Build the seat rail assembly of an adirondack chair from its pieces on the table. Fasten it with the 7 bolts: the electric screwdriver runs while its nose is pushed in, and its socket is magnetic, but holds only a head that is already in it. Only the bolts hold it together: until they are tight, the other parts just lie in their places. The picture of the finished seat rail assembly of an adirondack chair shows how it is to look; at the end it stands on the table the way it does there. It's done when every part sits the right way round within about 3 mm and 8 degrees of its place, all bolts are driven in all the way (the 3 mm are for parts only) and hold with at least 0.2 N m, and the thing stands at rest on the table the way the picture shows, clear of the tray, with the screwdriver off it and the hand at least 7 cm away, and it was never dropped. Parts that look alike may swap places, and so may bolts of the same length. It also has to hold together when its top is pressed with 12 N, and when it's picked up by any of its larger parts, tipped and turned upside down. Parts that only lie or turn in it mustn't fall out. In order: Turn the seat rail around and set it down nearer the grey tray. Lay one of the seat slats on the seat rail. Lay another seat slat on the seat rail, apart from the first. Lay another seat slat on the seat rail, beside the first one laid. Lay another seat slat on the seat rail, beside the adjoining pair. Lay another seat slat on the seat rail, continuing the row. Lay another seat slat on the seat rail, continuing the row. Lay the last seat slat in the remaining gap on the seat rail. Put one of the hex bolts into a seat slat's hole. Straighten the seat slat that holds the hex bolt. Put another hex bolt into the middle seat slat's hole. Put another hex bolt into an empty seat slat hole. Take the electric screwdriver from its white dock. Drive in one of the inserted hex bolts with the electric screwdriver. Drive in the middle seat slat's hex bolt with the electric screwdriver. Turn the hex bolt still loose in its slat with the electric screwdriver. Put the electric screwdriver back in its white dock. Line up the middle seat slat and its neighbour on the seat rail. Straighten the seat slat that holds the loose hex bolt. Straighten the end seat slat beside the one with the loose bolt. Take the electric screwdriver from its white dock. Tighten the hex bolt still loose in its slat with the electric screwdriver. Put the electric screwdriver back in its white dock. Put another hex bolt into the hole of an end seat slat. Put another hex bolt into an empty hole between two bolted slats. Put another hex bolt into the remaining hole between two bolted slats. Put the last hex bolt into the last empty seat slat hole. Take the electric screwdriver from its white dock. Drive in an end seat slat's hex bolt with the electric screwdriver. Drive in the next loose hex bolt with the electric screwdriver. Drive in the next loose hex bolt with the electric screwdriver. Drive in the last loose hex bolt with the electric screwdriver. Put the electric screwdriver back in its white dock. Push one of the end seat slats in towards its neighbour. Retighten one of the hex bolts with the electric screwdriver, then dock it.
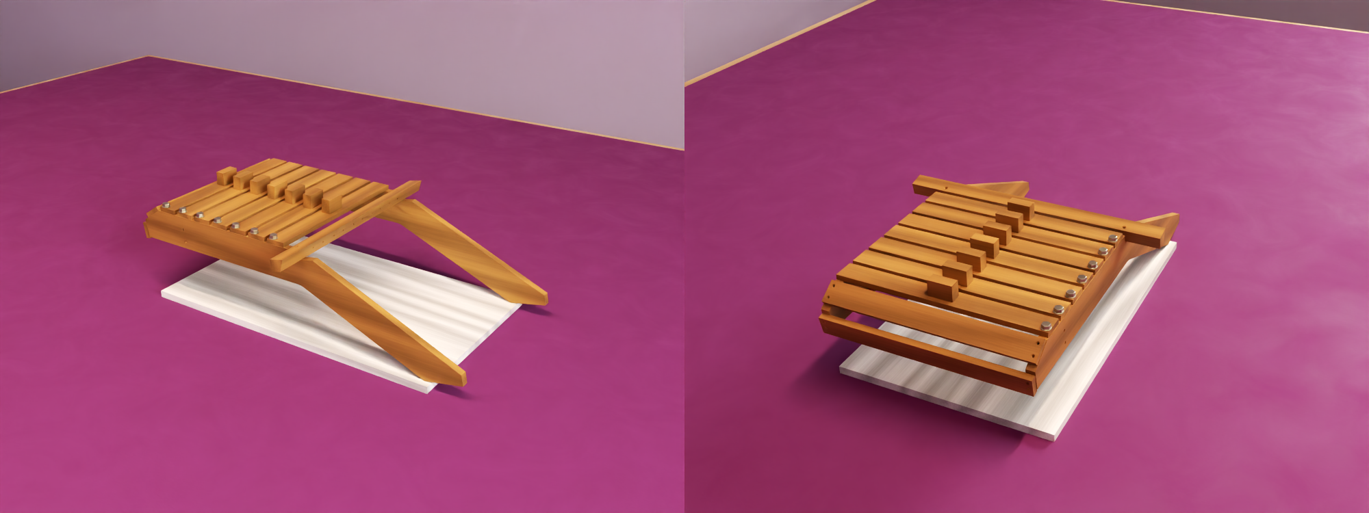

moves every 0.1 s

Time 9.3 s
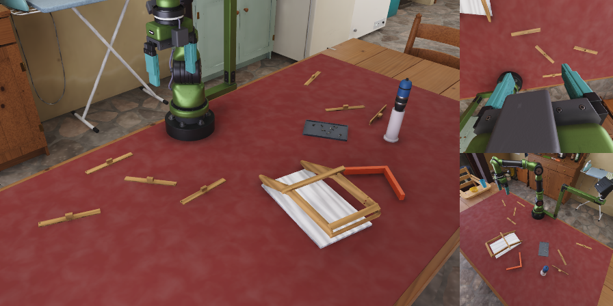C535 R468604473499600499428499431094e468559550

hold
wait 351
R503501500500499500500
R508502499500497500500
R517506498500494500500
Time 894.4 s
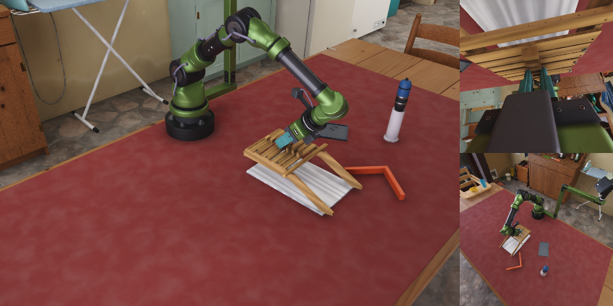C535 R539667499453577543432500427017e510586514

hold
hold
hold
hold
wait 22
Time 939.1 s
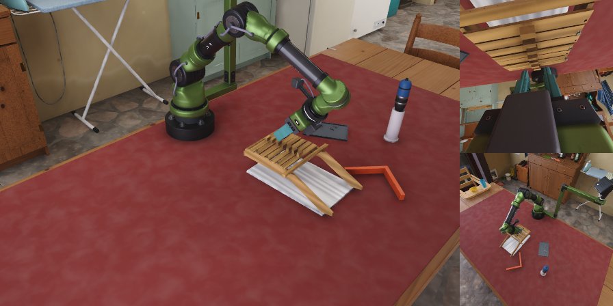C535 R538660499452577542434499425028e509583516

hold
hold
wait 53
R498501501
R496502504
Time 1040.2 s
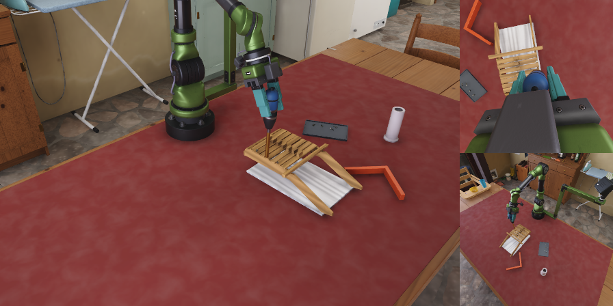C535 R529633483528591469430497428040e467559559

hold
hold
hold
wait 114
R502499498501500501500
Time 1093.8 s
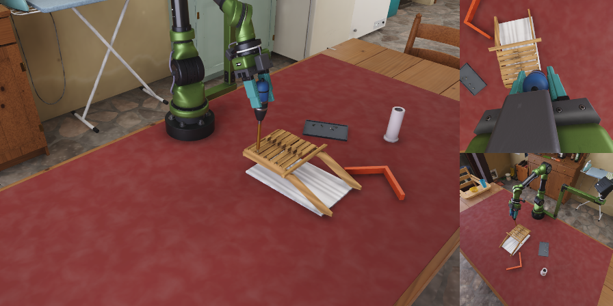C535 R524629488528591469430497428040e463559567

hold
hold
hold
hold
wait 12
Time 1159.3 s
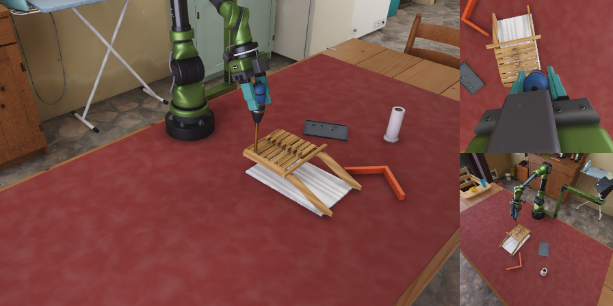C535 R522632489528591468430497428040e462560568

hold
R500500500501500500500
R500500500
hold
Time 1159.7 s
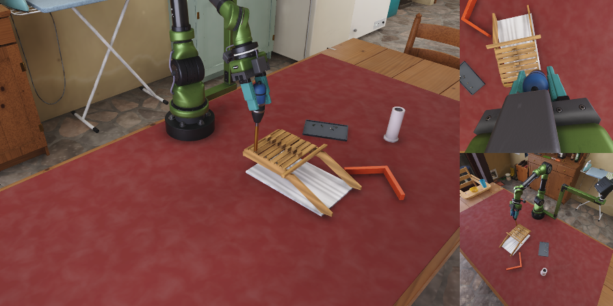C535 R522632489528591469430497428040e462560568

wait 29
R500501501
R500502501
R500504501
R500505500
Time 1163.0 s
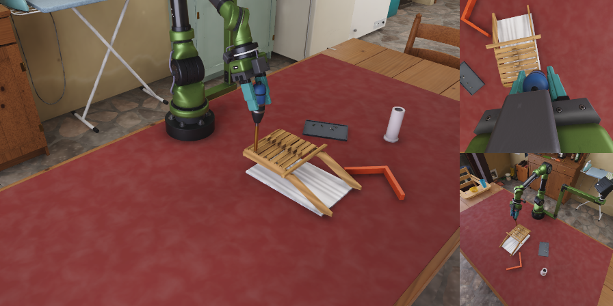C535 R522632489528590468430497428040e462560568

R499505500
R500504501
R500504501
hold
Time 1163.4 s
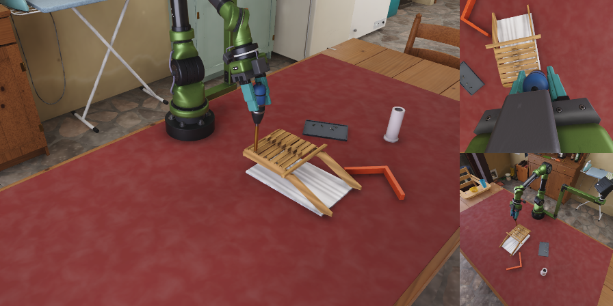C535 R522633489528590468430497428040e462560568

hold
hold
R501504500
hold
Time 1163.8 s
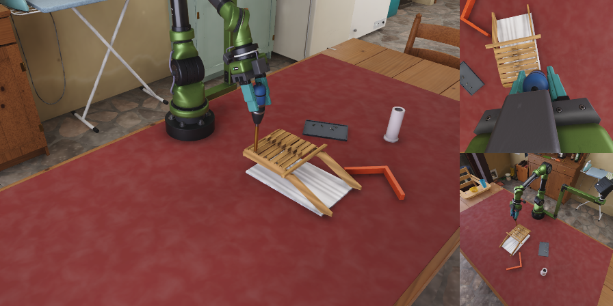C535 R522633489528591469430497428040e462560568

hold
R500503501
hold
hold
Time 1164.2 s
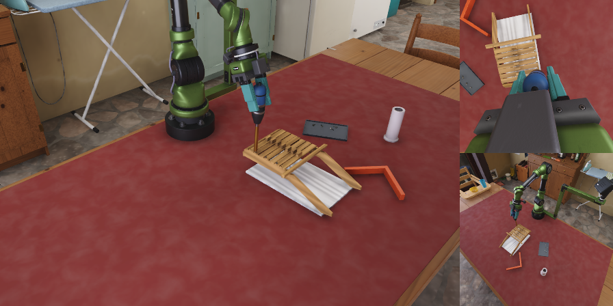C535 R522633489528591468430497428040e462560568

hold
R501503501
hold
R502503501
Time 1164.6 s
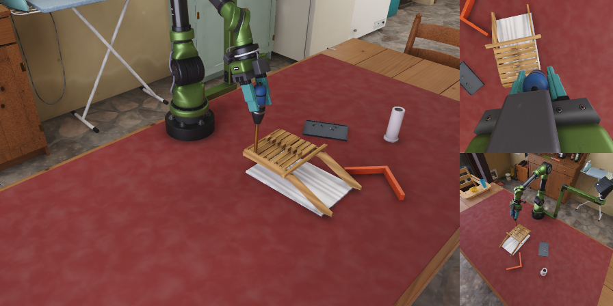C535 R522633489528591468430496428040e462560568

hold
hold
R501503500
hold
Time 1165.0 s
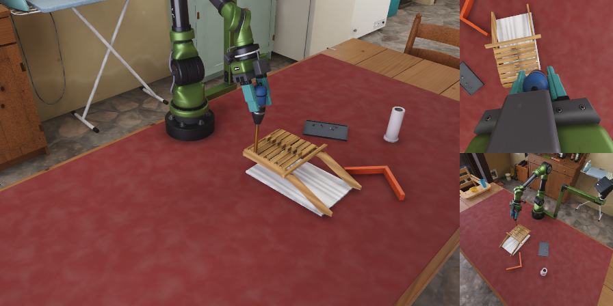C535 R522633489527591469430496428040e463560568

R500503500
hold
R501503500
R501503500
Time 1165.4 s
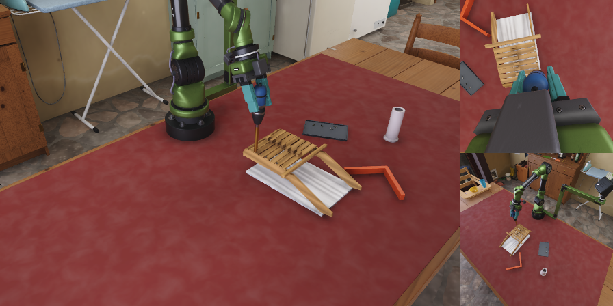C535 R522633489528591469430496428040e463560567

R501503500
hold
hold
hold
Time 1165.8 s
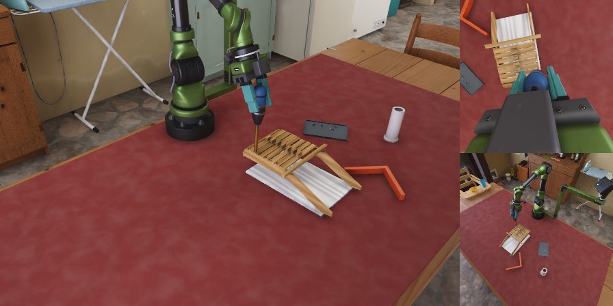C535 R522633489528591469430497428040e463560567

hold
R500503501
hold
R501502501
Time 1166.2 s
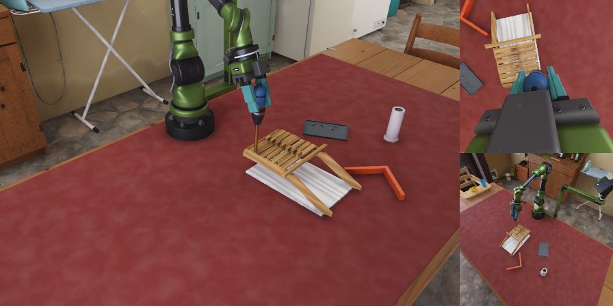C535 R522634489528591469430497428040e463560567

hold
R501503500
hold
hold
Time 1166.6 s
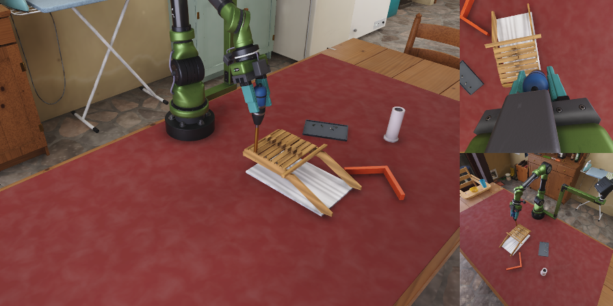C535 R522634489528591469431497428040e463560567

hold
hold
hold
hold
hold
R501503500
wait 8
R501504500
hold
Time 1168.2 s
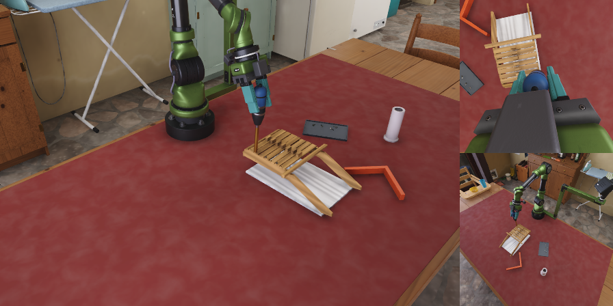C535 R522634489528591469430497428040e463559567

hold
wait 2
R500503501
hold
R500504500
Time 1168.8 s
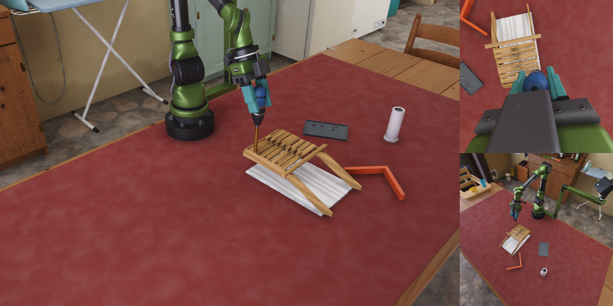C535 R522634489528591469430497428040e463560567

hold
hold
R500502501
R499500501
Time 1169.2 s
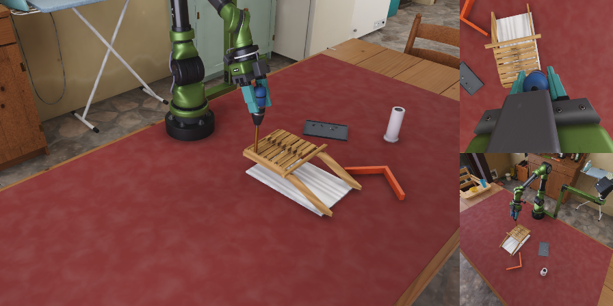C535 R522634489528591469430497428040e463560567

R499499501
hold
hold
hold
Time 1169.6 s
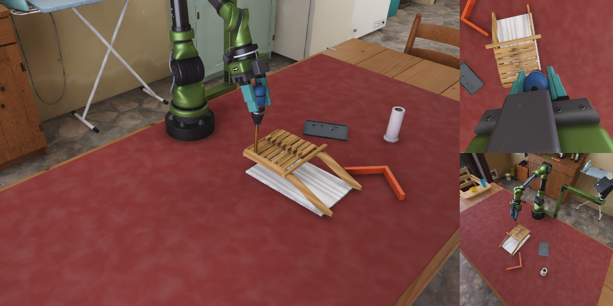C535 R522633489529591469430497428040e462560568

hold
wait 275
R501501499
R502501498502500502500
R504501495503500503500
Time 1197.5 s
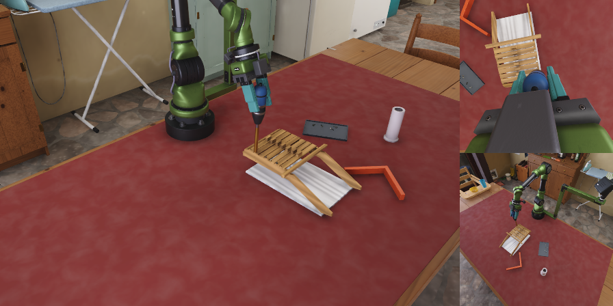C535 R523633488527592470430497428040e463559567

R506501493505500505500
R509501491507500507500
R512502488508500509500
R513503486509500510500
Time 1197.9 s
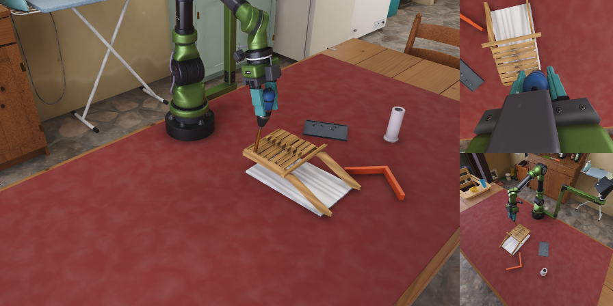C535 R526634485517596480431497428040e470559556

R513504485510500510500
R514506486510500510500
R514506488509500509500
R512505489508500507500
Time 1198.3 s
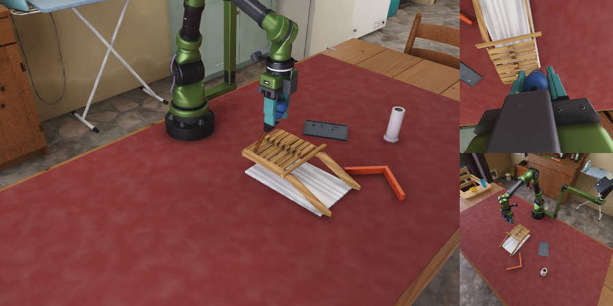C535 R532637479499600497431497428040e480562538

R510503491506500505500
R507500494504500504500
R504496497501500501500
R500491500498500497500
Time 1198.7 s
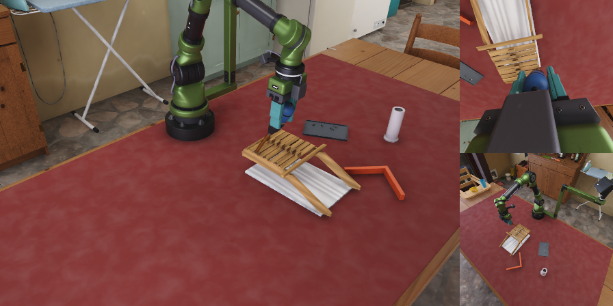C535 R534637477495600502431498427040e485565531

R497485506494500494500
R496481513491499491500
R501479519490497489500
R511477522491496490500
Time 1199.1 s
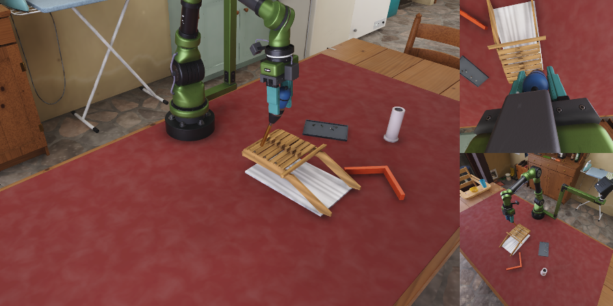C535 R534629483510599488433498426040e477560543

R522476524493494492500
R532477525495492495500
R540478524497492496500
R545480525498492496500
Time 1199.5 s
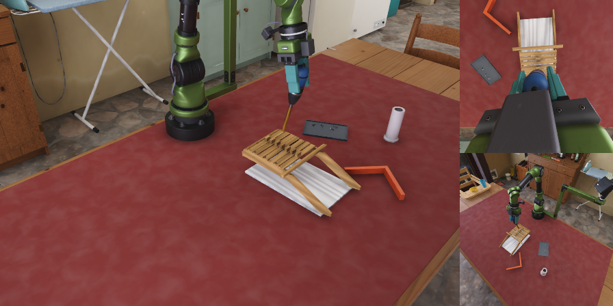C535 R547620492518597483440497420040e475559549

R546484526498492496500
R547489525498491496500
R548493524498491496500
R548495524498492496500
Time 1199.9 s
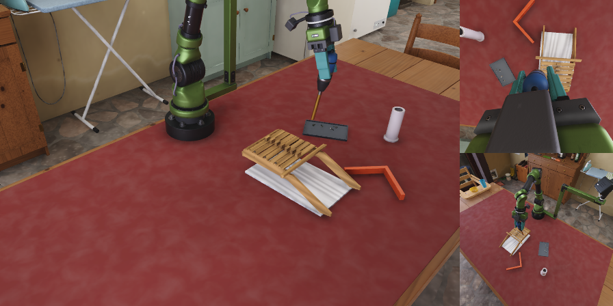C535 R567615502525595483450498413040e482561545

R548496525498492496500
R547496524498491496500
R546498525498491496500
R546501526499492496500
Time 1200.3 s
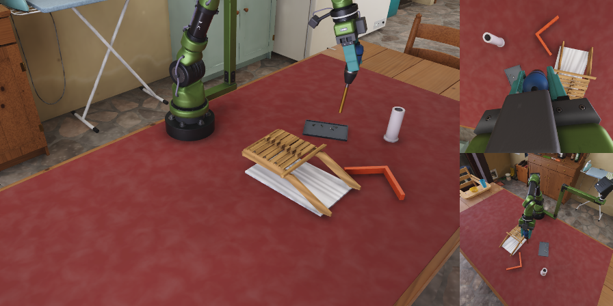C535 R590614514533593484463498407040e493564541

R546504527499492496500
R546504526498491495500
R546504525498491495500
R548504526499491496500
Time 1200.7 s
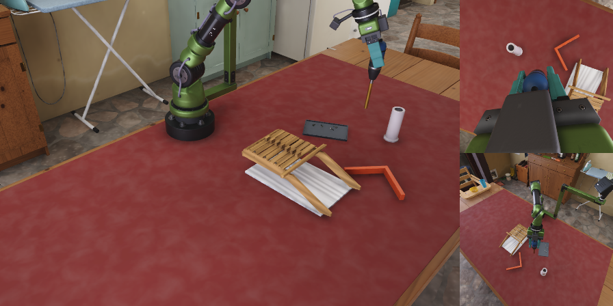C535 R609616526540591487474498403040e507571539

R549506526499492496500
R548508525499492495500
R544509522499492495500
R538510520500492496500
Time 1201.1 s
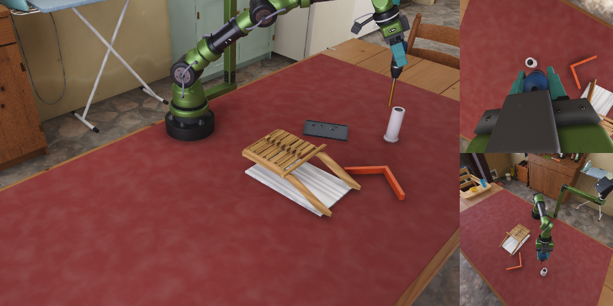C535 R629620536546588491486498401040e525585542

R529509517500494497500
R520506511499496497500
R512502506
R505500502
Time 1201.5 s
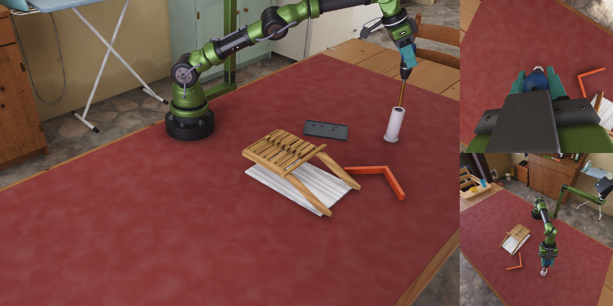C535 R637623541549587493491498400040e534596547

hold
hold
hold
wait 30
R500501500
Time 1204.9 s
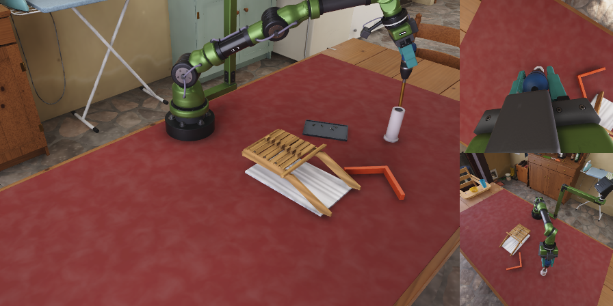C535 R637623540549587493491497400040e534596547

R500504500500499500500
R500510500
R501517499500499501500
R502524499500499503500
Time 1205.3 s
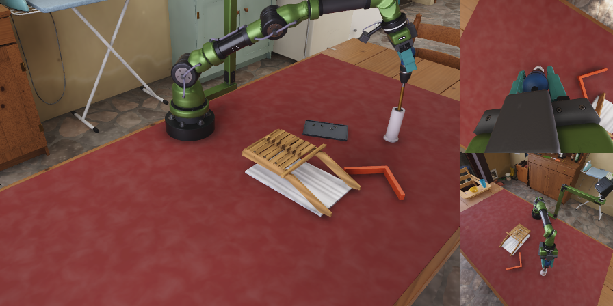C535 R637626540549587494492497400040e533595546

R504529499500500504500
R505531500500500504500
R505532500501500504500
R504529501501500503500
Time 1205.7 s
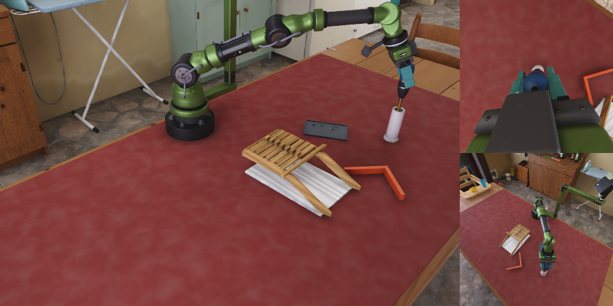C535 R639641540544590494492498400040e537602546

R502524501500500502500
R501519501
R500514500
R500510501
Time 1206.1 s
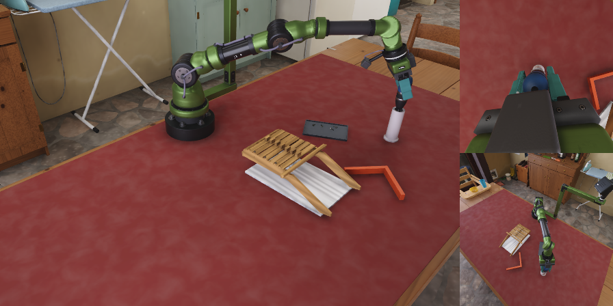C535 R640650540542591494492497400040e538604545

R500507500
R500506500
R500504500
R500502500
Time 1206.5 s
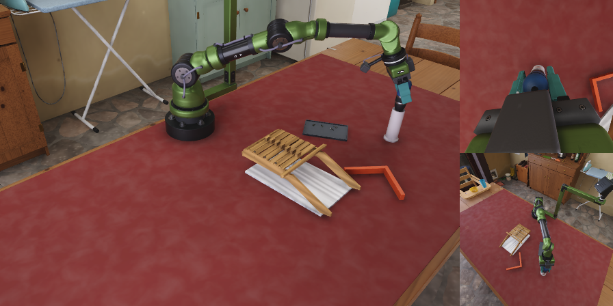C535 R640652540542591494492497400040e538604544

hold
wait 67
R500502500500500501524
hold
hold
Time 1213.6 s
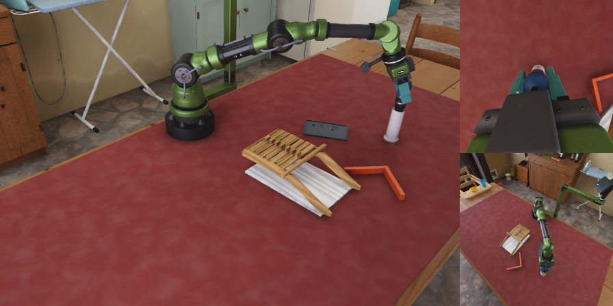C535 R640653540542591494492497400041e538605545

hold
R500499500
hold
R499497500
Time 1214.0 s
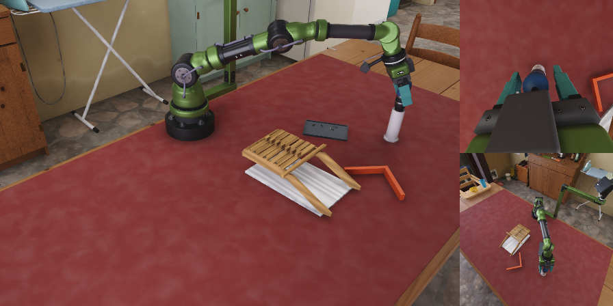C535 R640653540541591494493497400064e538605545

R498495500e497496495
R495489500
R491482500
R489476502
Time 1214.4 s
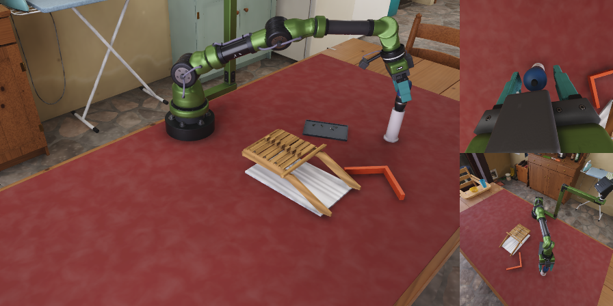C535 R638649541542591494492497400064e536601543

R488470502
R487467501
R486467500
R483472502500498500460
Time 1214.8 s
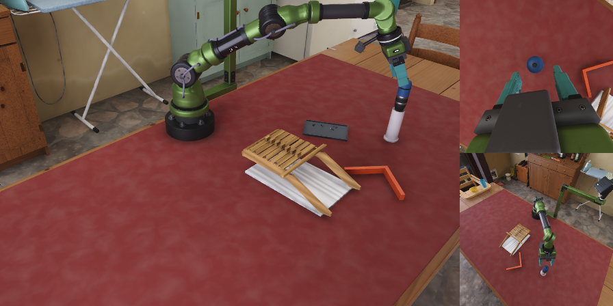C535 R632635541542591494492497400064e531592543

R480482505500494499460
R475495508501491498460
R470511511501488498500
R467523513501485498463
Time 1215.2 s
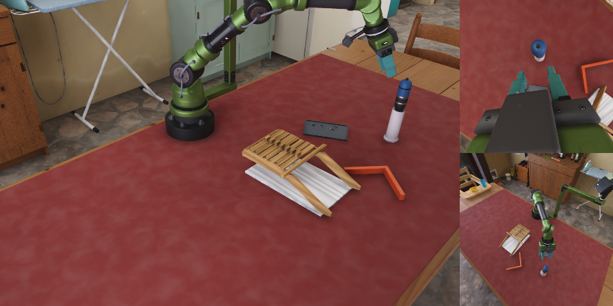C535 R623631544544590499502498400043e519580539

R466533514501483498500
R466538513501483498500
R467539512501483498500
R467538512501483498500
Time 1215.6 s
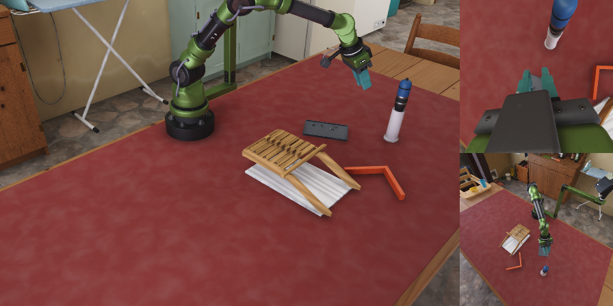C535 R608648550546588512529498404015e508574533

R466536512502483498500
R465535512502483498500
R465536510502483498500e490509472
R466537510502483498500
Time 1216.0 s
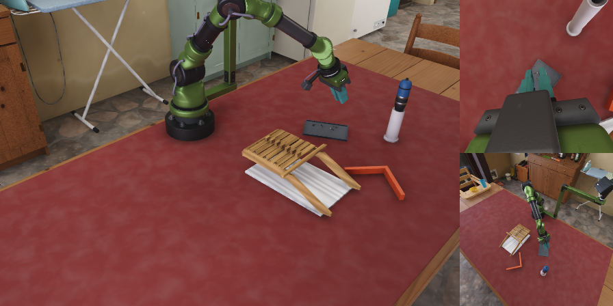C535 R593663555545586526552498415013e502574523

R467538510502483498500
R470536510502484498500
R473531509502486499500
R478524508502489499500
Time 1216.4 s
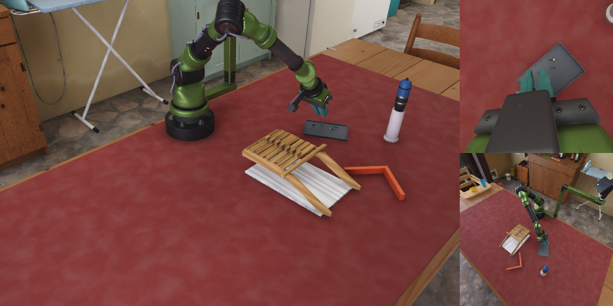C535 R580678559540584538570499429013e501582512

R486516506501492499500
R493509503501496500500
hold
R499501500
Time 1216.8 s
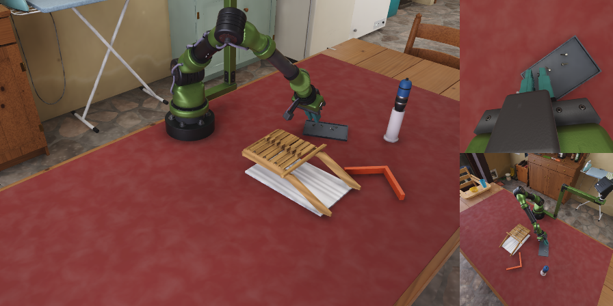C535 R576683561538583542575499434013e502585508

hold
hold
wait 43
R500501500500499500500
R501504500
